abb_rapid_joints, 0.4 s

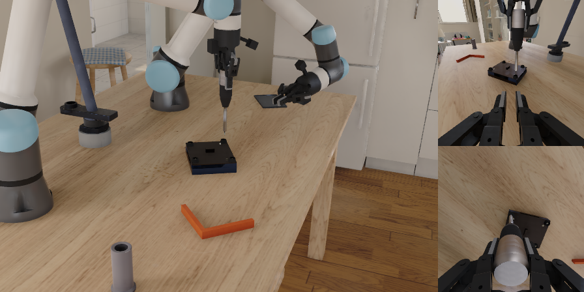R joints 44 17 88 105 90 0, 398 94 230, 0 0 -100, 69 -72 0, 37. L joints -18 33 94 54 50 11, 526 269 134, -50 -84 -23, -86 51 1, 14. Camera 890 -1310 658, -31 86 -39, 94 35 2
T_ROB_R: MoveAbsJ [44.1,16.6,88.1,104.6,90.1,0.2], vmax, fine, tool0;
T_ROB_R: g_MoveTo 37.3;
T_ROB_L: MoveAbsJ [-18.3,33.1,94.0,54.3,49.9,11.5], vmax, fine, tool0;
T_ROB_L: g_MoveTo 14.0;

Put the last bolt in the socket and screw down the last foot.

T_ROB_R: MoveAbsJ [44.1,16.7,88.5,105.0,90.1,-0.7], vmax, fine, tool0;
T_ROB_R: g_MoveTo 27.6;
